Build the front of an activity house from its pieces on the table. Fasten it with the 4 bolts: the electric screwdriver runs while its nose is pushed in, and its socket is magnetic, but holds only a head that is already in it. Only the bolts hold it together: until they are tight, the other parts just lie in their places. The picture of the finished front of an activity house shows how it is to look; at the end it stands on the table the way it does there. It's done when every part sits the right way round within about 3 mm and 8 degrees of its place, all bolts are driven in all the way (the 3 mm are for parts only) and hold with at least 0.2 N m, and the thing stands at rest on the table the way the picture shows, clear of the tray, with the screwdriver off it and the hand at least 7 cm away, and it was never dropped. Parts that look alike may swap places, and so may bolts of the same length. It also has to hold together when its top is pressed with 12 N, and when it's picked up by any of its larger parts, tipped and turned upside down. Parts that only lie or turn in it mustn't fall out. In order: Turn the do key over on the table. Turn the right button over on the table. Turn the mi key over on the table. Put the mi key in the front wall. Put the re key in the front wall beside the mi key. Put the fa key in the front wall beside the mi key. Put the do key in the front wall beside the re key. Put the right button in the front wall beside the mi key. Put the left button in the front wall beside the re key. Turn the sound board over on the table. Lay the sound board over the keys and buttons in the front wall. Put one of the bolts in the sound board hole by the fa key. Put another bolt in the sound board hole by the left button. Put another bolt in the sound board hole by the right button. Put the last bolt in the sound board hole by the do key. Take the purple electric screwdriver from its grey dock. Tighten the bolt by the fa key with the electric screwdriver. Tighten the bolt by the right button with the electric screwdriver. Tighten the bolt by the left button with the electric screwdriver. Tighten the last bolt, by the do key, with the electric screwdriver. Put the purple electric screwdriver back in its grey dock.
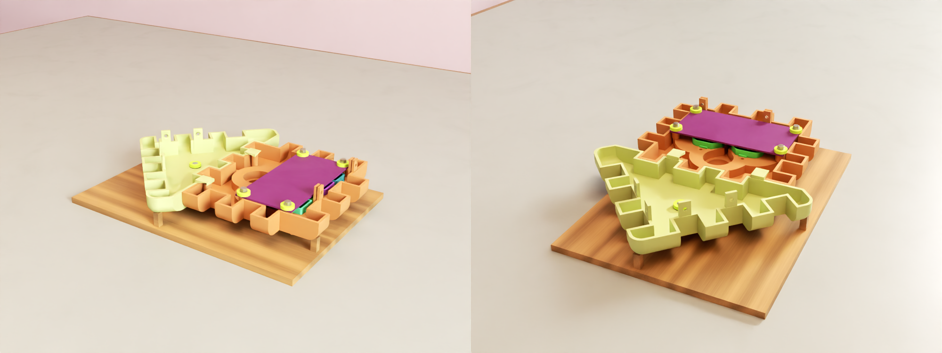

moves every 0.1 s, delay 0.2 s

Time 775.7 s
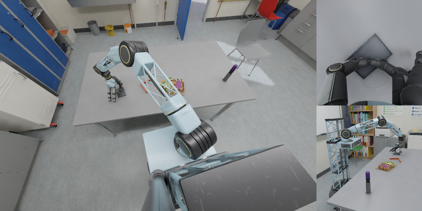C561 R404718407527595486465496406000t500488658i530625657m500510661r470625656e468588370

Rt500502499i500493506m500496498r500493506
Ri500493506r500492506
Ri500492506r500492506
R500499500i500493505r500492506
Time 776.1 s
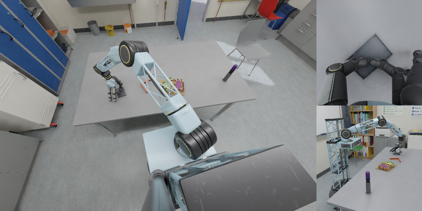C561 R404718407527595486465496406000t500487658i530618662m500510660r470619662e469588370

R500498501r500492506
R501496501i500496502
R501495500i500497502r500495503
R500494500
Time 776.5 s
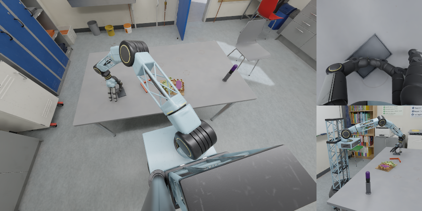C561 R404717408527595485465495406000t500487658i530611668m500509660r470614666e469587370

R500494499r500498501
R500496499r500498501
hold
R500500500
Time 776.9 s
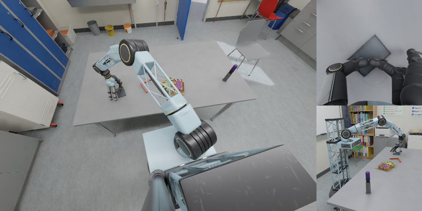C561 R404715407527595486465496406000t500488658i530608669m500509660r470609668e469585370

hold
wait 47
R502498500501501500500m500498499r500501500
R504495501501503500500i500501499r500502499
R511492502503507499500i500502498r500503498
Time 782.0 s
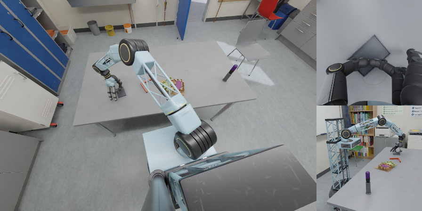C561 R404714407527595486465496407000t500488658i530608669m500509660r470608669e469585370

R520489505505513498500i500503498r500503498
R529486506507519497500i500504498r500503498
R536484507509524496500i500504498r500503498
R539485506510527496500
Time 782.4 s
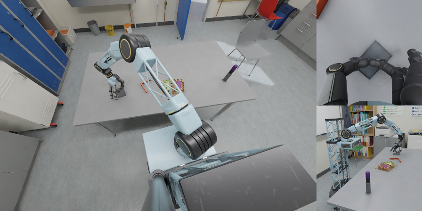C561 R412710409528595488448504415000t500488658i530612667m500509660r470611667e473577368

R540487506510528496500i500501499r500502498
R540491507510528496500i500502499
R540494506510528496500i500501499r500502499
R541495506511528497500
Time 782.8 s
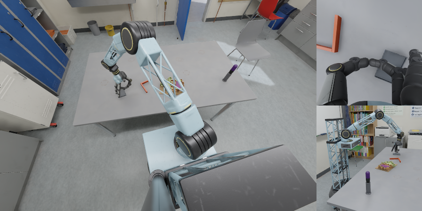C561 R429705412528595491418519446000t500488658i530614666m500509660r470613665e479563365

R541494507511528497500i500502498
R541494509510528497500i500501499
R541494510510528497500
R542496508511528498500
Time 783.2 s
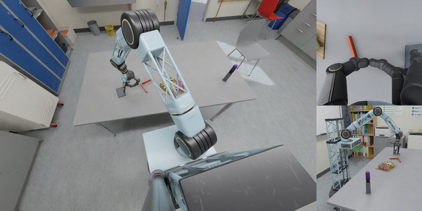C561 R447703415529595494405528489000t500488658i530616664m500509660r470615665e483554360

R542496507511527498500
R541498506511527498500
R540498507511528498500
R540498507511528499500
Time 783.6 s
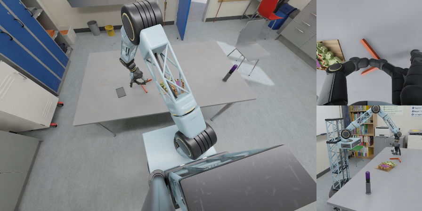C561 R465701419530595497410529534000t500488658i530615664m500509660r470615665e485548356

R540497508511528499500
R541498507511528499500
R541499507512527499500
R541498508512527500500
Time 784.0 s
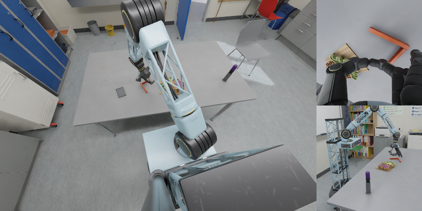C561 R483701422531595500435521573000t500488658i530615664m500509660r470615665e486544354

R541498508511527500500
R542499508511528500500
R543499508512528501500
R542498507512527501500
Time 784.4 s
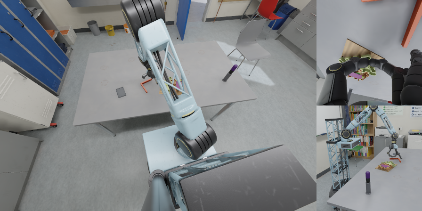C561 R501700425531595503471506596000t500488658i530615664m500509660r470615665e487543353

R540498508512527501500
R539501508512527501500
R539503509512527501500
R541503509512528502500
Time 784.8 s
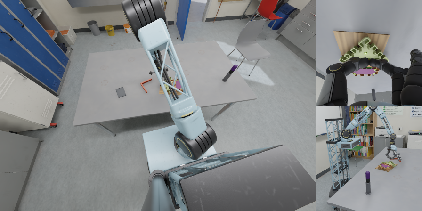C561 R519700429531595508513488598000t500488658i530615664m500509660r470615665e488543353

R541502509512528502500
R541501509512527503500
R540502509512527503500
R540504507512526503500
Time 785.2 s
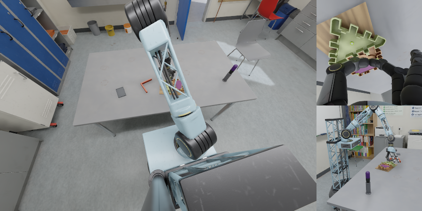C561 R537701433532594511553473581000t500488658i530615664m500509660r470615665e491545357

R537505506512525503500
R532505505510522502500
R526505504507516502500
R516505503505510501500
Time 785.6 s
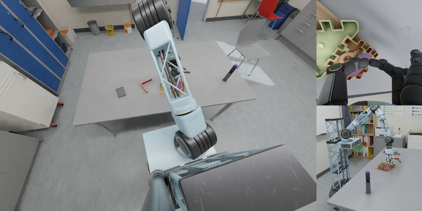C561 R553703436533594514579465550000t500488658i530615664m500509660r470615665e494548363

R508504501503505501500
R502503500
hold
hold
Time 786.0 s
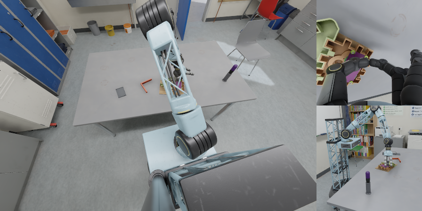C561 R558705437532593515584464540000t500488658i530615664m500509660r470615665e497550365

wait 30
R499501500
R499503500
R499503499
hold
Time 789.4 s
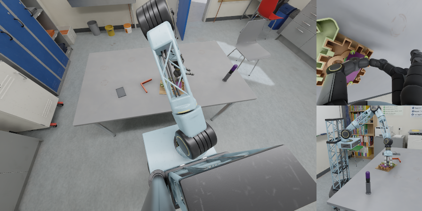C561 R557705437532593515584464540000t500488658i530615664m500509660r470615665e497550365

hold
R500500500
hold
hold
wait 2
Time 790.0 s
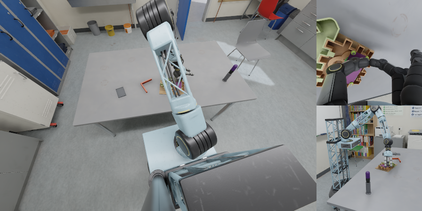C561 R557706436532593515584464540000t500488658i530615664m500509660r470615665e497550365

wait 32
R501499499
hold
hold
hold
hold
hold
hold
hold
hold
hold
hold
hold
hold
hold
hold
hold
hold
hold
hold
R500502500
R500505500
R500505500
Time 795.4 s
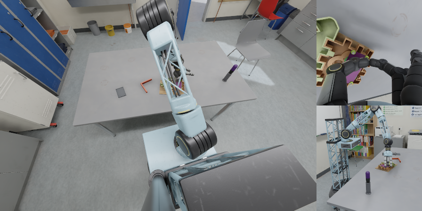C561 R557706436532593515584464540000t500488658i530615664m500509660r470615665e497550365

hold
hold
hold
hold
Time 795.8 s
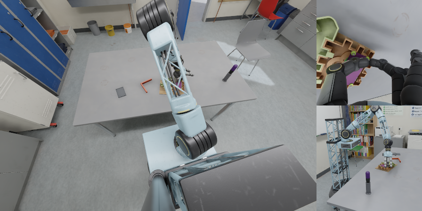C561 R557707436532593515584464540000t500488658i530615664m500509660r470615665e497551366

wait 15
R500501500
hold
hold
Rt500501499i500501499m500499499r500501499
Rt500500499i500505496m500500499r500505496
Rt500499500i500507495m500502500r500507494
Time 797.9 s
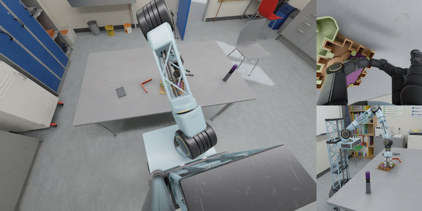C561 R557707436532593515584464540000t500488658i530615664m500509660r470615665e497551366

Rt500495500i500507494m500505500r500507494
Rt500494501m500506501r500505495
Rt500496500i500503498m500505500r500503497
Rr500502498
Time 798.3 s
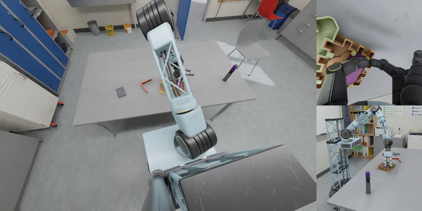C561 R557707436532593515584464540003t500486657i530622659m500512660r470622659e497551366

Rt500499500
hold
hold
Rr500501500
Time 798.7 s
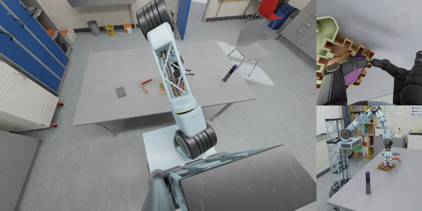C561 R557707436532593515584464540009t500483658i530625657m500515660r470624657e497551366

R500499500
R500497500
R500493500
R500490500
R501488498
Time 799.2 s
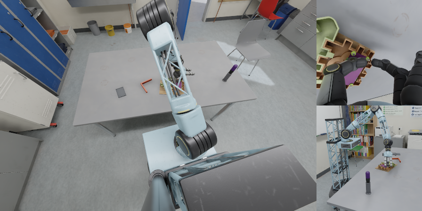C561 R557707436532593515584464540010t500482658i530624657m500515660r470625657e497550365

R503487496
R503490497
hold
hold
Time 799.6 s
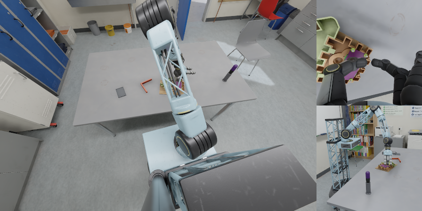C561 R558701435532593516584464540010t500482658i530624657m500515660r470625657e497547362

hold
hold
hold
hold
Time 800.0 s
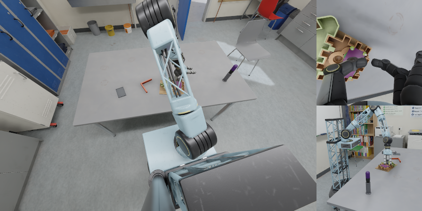C561 R558701435532593515584464540010t500482658i530624657m500515660r470625657e497547362

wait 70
R500499500
R500495499
R500490499
R500484499
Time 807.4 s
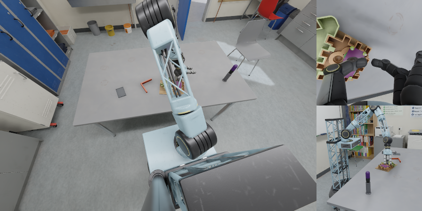C561 R558700435532593515584464540010t500482658i530624657m500515660r470625657e497546362

R500482499
R500485500
R500490500
R500495500
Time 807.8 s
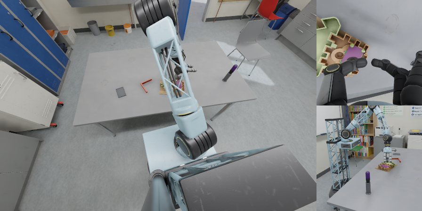C561 R558694435532593516584464540010t500482658i530624657m500515660r470625657e497542358

R500498500
hold
hold
hold
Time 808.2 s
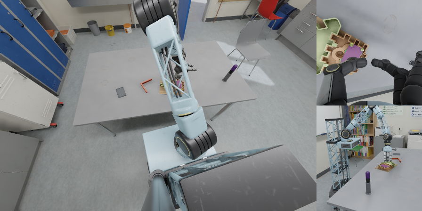C561 R558692435532593515584464540010t500482658i530624657m500515660r470625657e497541357

hold
Rt500493507i500496503m500507507
Rt500471519i500486510m500529518
Rt500447521i500475517m500556520
Rt500438513i500471517m500565511
Rt500448502i500478512
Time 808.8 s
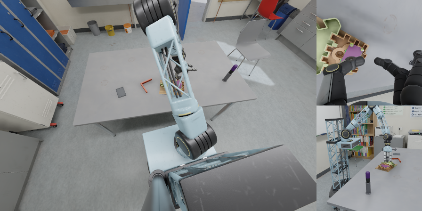C561 R558692435532593515584464540058t500460675i530612666m500542677r470625657e497541357

Rt500468496
Rm500509498
Rt500494498m500504499
Rm500502499
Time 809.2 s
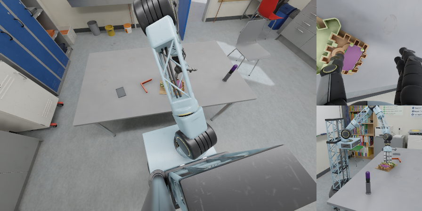C561 R558692435532593515584464540152t500410677i530591678m500588679r470625657e497541357

hold
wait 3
R501500500t500502500i500497500m500498500
R505497500500500501500t500506500i500494500m500495500
R512494501t500509500i500491500m500492500
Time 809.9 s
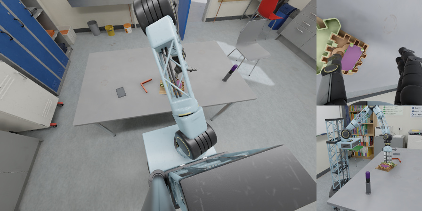C561 R558692435532593515584464540152t500407676i530591678m500590678r470625657e497541357

R525491503499500502500t500510499i500490500m500490500
R536488505498500503500t500510499i500490500m500490500
R546485505498500504500t500509500i500490500m500489500
R552483503498500505500t500507500i500490500m500489500
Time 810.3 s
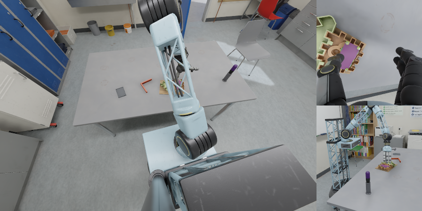C561 R566689436531594514585466540139t500417676i530579678m500580678r470625657e507538359

R554484504498500505500t500506500i500489500m500489500
R555484504498500504500t500506500i500488500m500489500
R555483503498500504500t500507500i500488500m500489500
R555480503498500505500t500508500i500488500m500489500
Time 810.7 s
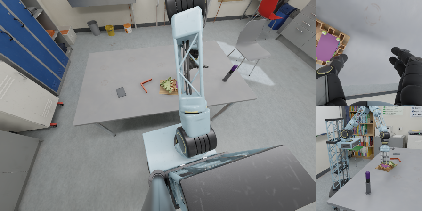C561 R588683438524596511587473542118t500426676i530567678m500567678r470625657e528535360

R555480503498500505500t500509499i500489500m500489500
R554483504499500505500t500509499i500489500m500489500
R554484505499500504500t500509500i500488500m500488500
R556483506498500504500t500510500i500488500m500488500
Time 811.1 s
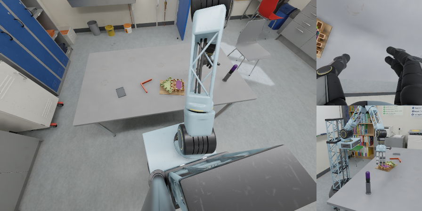C561 R611674439518598508588481543096t500434676i530553678m500554678r470625657e547535361

R555483506498500505500t500510500i500495500m500490500
R555484505498500505500t500511500i500495500m500495500
R556485504498500504500t500510500i500497500m500497500
R557487505498500504500t500511500
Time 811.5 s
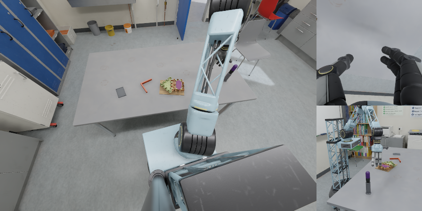C561 R635667441510599505589488543073t500445676i530542678m500541678r470625657e564540363

R557490505499500504500t500506500i500499500
R556492503499500504500t500505499i500494499m500494499r500499501
R550494501499500504500t500514497i500487497m500487497r500495504
R542496501499500503500t500522495i500481496m500481496r500492507
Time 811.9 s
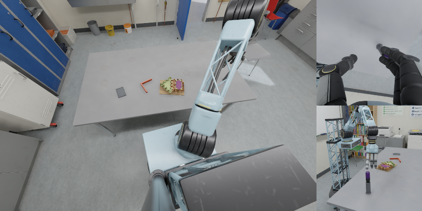C561 R660662443504600502590495544062t500454676i530540678m500539678r470625657e583552366

R529498501499500502500t500502501i500504501m500504501r500501499
R517499500t500495502m500510502
R507499500
R502500500r500503497
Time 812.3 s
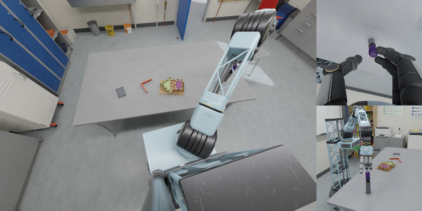C561 R676660443499600500590501544039t500467674i530530677m500529677r470621660e595562367

Rr500503497
Rr500503497
Rr500504496
hold
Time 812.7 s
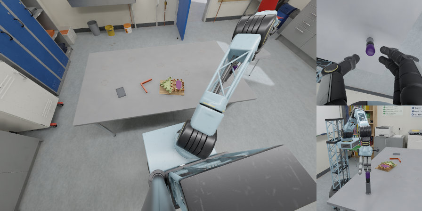C561 R677660443500600500590500544055t500460676i530538678m500538678r470622660e595562367

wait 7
R501504500
R502510501
R502517501
R502522501
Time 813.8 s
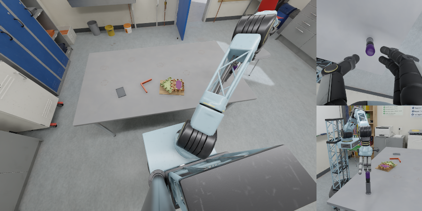C561 R678662443500600500590500544055t500460676i530538678m500538678r470622659e596563367

R501525501
R500525501
R500520500
R500515499
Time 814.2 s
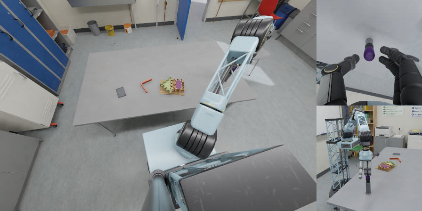C561 R678671444500600500590500544055t500459676i530538678m500538678r470622659e597568369

R500509499
R500504500
hold
Rt500502500i500498500m500498500r500503497
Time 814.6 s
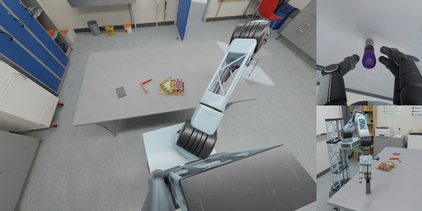C561 R678677444500600500590500544055t500459676i530538678m500538678r470622659e598569370

R500499500t500505500i500495500m500495500
hold
Rt500505500i500495500m500495500r500503497
Rt500505500i500495500m500495500
Rt500505500i500495500m500495500
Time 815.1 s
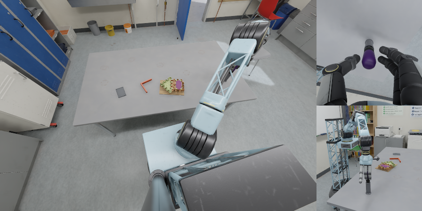C561 R678677444500600500590500544048t500463676i530534678m500534678r470621660e598569370

Rt500505500i500495500m500495500
Rt500505500i500495500m500495500
Rt500505500i500495500m500495500
Rt500505500i500495500m500495500
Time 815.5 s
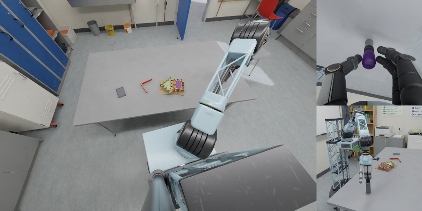C561 R678677444500600500590500544037t500468676i530529678m500528678r470621661e598569370

Rt500505500i500495500m500495500
Rt500500499i500495500m500500499
Rt500499500i500495500m500500499
Ri500495500
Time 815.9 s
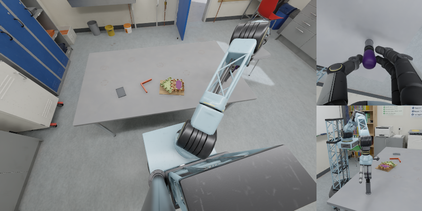C561 R678677444500600500590500544030t500472676i530523678m500525679r470621661e598569370

Ri500495500
Ri500495500m500501500
Ri500495500
Ri500495500
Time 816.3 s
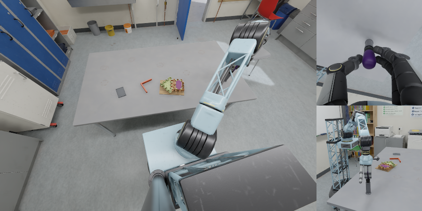C561 R678677444500600500590500544032t500471676i530517678m500526678r470621661e598569370

Ri500495500
Ri500498500
Rt500510497i500494497m500494499r500503498
Rt500519493i500487494m500487496r500499501
